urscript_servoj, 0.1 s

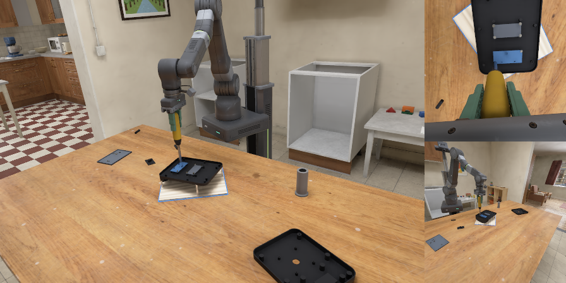R joints -40 35 80 -2 65 -84, 496 276 227, 1 -2 -100, 82 57 0, 34. Torso joints 449. Base. Camera 930 1305 630, -46 -79 -40, -85 53 -8
servoj([-0.7019, 0.6142, 1.4021, -0.0342, 1.1275, -1.4609])
rq_move(177)
set_torso([0.449])
set_base([0.000, 0.000, 0.0000])

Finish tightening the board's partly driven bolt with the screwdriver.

servoj([-0.7024, 0.6092, 1.4056, -0.0318, 1.1234, -1.4614])
rq_move(255)
set_base([0.000, 0.000, 0.0001])
